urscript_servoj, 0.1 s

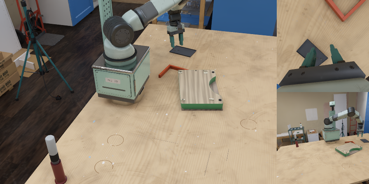R joints -43 68 51 93 -69 62 -11, 161 458 853, 13 -9 -99, -73 -68 -3, 48. Camera 557 -1236 1749, -30 76 -58, 94 34 -5
servoj([-0.7469, 1.1865, 0.8948, 1.6247, -1.2057, 1.0755, -0.1884])
rq_move(125)

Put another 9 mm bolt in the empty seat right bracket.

servoj([-0.7846, 1.2811, 0.9657, 1.4511, -1.1793, 1.0812, -0.3263])
